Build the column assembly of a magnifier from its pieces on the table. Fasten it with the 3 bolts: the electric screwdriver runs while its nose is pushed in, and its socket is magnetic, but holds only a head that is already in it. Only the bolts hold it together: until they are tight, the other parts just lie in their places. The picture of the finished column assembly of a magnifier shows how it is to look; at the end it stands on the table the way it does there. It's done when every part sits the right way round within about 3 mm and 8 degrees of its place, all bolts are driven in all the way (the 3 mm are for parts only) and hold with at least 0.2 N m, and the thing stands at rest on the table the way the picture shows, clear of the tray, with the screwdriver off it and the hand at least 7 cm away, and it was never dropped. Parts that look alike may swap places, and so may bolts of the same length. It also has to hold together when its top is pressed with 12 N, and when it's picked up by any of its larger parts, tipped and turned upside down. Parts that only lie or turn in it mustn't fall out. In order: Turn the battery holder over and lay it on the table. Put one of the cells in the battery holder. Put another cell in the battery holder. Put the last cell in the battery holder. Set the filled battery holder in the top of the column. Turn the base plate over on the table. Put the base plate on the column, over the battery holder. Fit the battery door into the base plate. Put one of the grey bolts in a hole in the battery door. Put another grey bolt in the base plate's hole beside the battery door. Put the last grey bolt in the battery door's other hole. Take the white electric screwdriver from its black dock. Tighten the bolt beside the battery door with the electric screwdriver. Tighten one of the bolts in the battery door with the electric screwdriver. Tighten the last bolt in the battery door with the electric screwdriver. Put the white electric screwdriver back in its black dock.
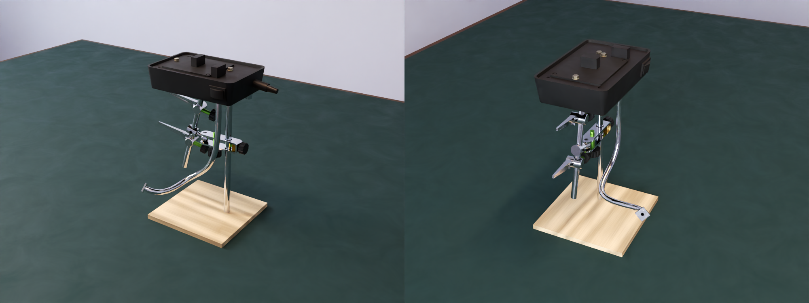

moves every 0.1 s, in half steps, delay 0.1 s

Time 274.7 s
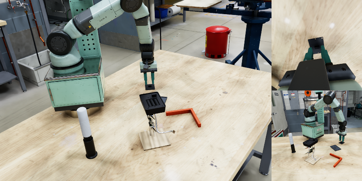C529 R501676580500600500600500502029e485547542

R500518498
R500512500
R500506502
hold
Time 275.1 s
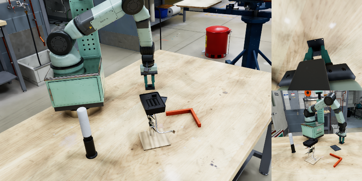C529 R501679580500600500600500502029e486549543

hold
R500500500500500500492
hold
R500500500500500500492
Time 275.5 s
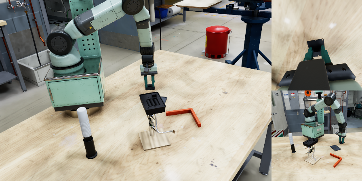C529 R501680580500600500600500502021e486550543

hold
R500500498500500500492
hold
hold
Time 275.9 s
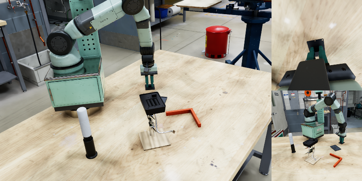C529 R501680580500600500600500502017e486549543

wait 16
R500494500
R500488500
R502476500
R504466496500504500500
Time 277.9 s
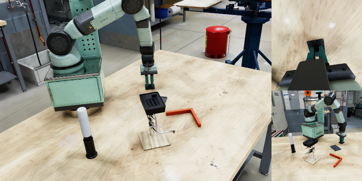C529 R501678580500600500600500502017e485547542

R510456482500514500500
R519446468500526500500
R525440456500538502500
R531442443500546502500
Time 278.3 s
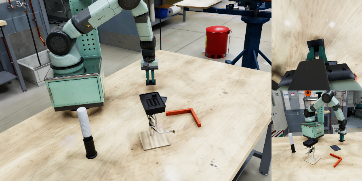C529 R504667575500600500599500487017e481539534

R533442435500550500500
R533444431500552500500
R531446429500552500500
R527448430500552500500
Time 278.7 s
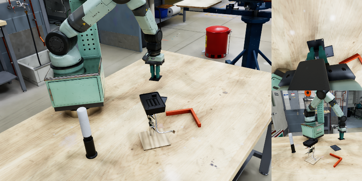C529 R512655561500600500587500451017e475531523

R525450428500554500500
R523454428500554500500
R519456428500552500500
R517456422500554500500
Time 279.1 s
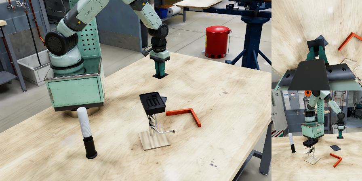C529 R517644545500600500561500421017e467525516

R513462422500554500500
R511464420498554502500
R507466420498552502500
R505466420500552500500
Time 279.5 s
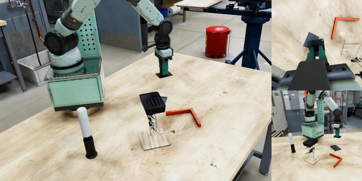C529 R520635528500600500524500403017e461521511

R501468420500552498500
R497470418500554500500
R493472420500552500500
R491472420500552500500
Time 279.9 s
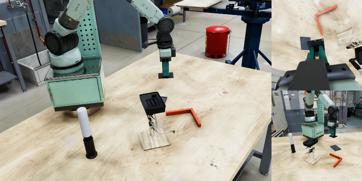C529 R519628510500600500485500401017e456517507

R487472418500554500500
R483472420500552500500
R479472418500552500500
R477474420500552500500
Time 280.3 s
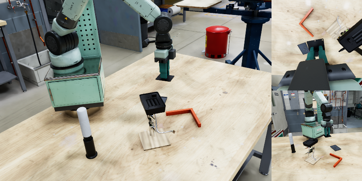C529 R516622492500600501447501415017e450515503

R473476418498554502500
R471482423498552502500
R467492421500554500500
R465504425500552500500
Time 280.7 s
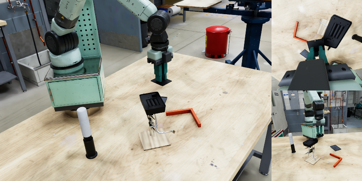C529 R510618475500600500418500443017e447514500

R465514429500550500500
R469522441500542500500
R475530456498530500500
R486532472498518500500
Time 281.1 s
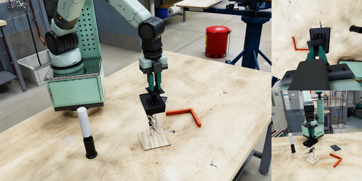C529 R503621461500600500403500474017e446516496

R492530486500510500500
R498526496
R500518500
R500512500
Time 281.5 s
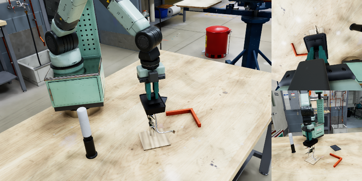C529 R501627458500600500402500480017e448519493

hold
hold
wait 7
R500502500
R500504502500500498500
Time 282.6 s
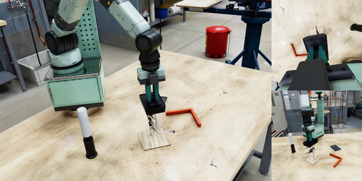C529 R501628458500600500402500480017e448519493

hold
hold
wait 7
R500502500
hold
